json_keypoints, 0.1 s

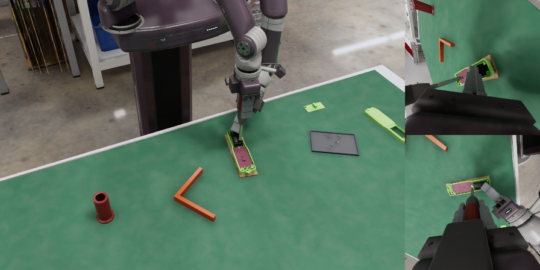R 431 36 935, -1 1 -100, -97 23 1, 32. L 380 49 813, 38 -65 -66, -34 56 -75, 0. Base. Camera 1166 -463 1682, -64 32 -69, 44 90 1
{"right": {"points": [431.8, 34.7, 1055.1, 456.2, 30.4, 934.8, 405.3, 42.5, 935.4]}, "left": {"points": [333.9, 126.7, 891.7, 376.6, 54.7, 805.2, 383.4, 43.4, 820.2]}, "base": [0.0, 0.0, 0.000]}

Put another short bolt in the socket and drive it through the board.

{"right": {"points": [431.4, 34.9, 1057.8, 450.9, 31.7, 937.5, 409.8, 41.4, 938.0]}, "left": {"points": [333.9, 126.5, 907.4, 376.5, 54.6, 820.8, 383.3, 43.3, 835.8]}, "base": [0.0, -0.1, 0.000]}
